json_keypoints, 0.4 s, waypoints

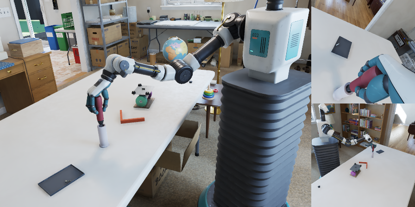R 677 -359 187, 6 4 -100, 100 0 6, 22, tips 16 28 124, 23 64 125, 7 67 125, -10 43 56, -22 42 51. Base. Camera 1049 607 682, -52 -74 -43, -81 59 -4
{"arm": {"points": [670.8, -363.3, 306.4, 656.3, -359.0, 185.5, 698.6, -359.1, 187.9], "thumb": [15.9, 27.9, 123.8], "index": [23.3, 64.1, 125.3], "middle": [7.1, 66.5, 125.4], "ring": [-9.8, 42.9, 55.9], "little": [-21.6, 41.6, 51.0]}, "base": [0.0, 0.0, 0.000]}

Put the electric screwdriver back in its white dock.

{"arm": {"points": [670.9, -364.6, 298.1, 664.5, -358.7, 177.6, 691.1, -359.0, 179.2], "thumb": [16.6, 48.8, 116.8], "index": [22.3, 56.1, 122.3], "middle": [6.4, 54.4, 120.4], "ring": [-10.0, 42.2, 56.4], "little": [-21.1, 41.6, 51.0]}, "base": [0.8, 0.2, 0.000]}
